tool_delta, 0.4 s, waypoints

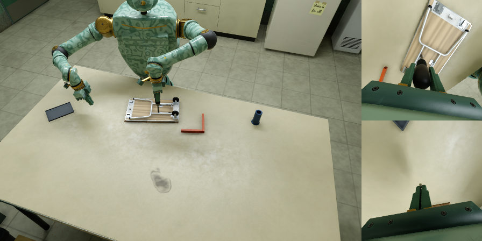R -515 1018 1006, 26 96 -2, 4 1 100, 2. L -125 945 981, -2 100 0, -22 0 98, 34. Base. Camera 1854, 0 76 65, 100 -1 0

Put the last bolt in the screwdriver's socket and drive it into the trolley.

R477502503500495467501 L500500504500501500490 B500500500
